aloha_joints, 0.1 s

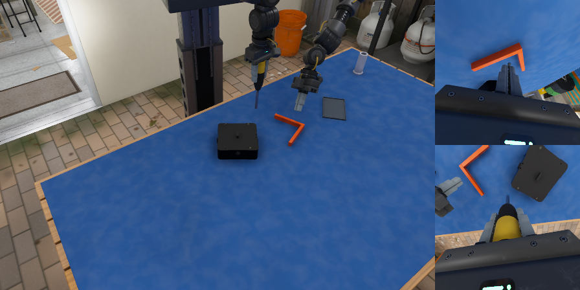R joints 98 -11 -110 92 -68 7 -7, 436 64 249, 0 0 -100, 34 -94 0, 36. L joints 48 55 -96 108 -14 -25 26, 456 243 71, 42 -42 -80, 91 15 39, 2. Torso joints 852. Base. Camera 1326 -392 873, -68 22 -70, 33 94 -2
[0.843, 0.968, -1.677, 1.888, -0.246, -0.440, 0.449, 0.02, 1.710, -0.199, -1.924, 1.599, -1.188, 0.122, -0.121, 0.33, 0.852, 0.000, 0.000, 0.000]

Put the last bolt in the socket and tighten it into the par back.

[0.800, 0.949, -1.705, 1.899, -0.083, -0.450, 0.067, 0.00, 1.711, -0.199, -1.923, 1.601, -1.189, 0.122, -0.120, 0.00, 0.852, 0.000, 0.000, 0.000]
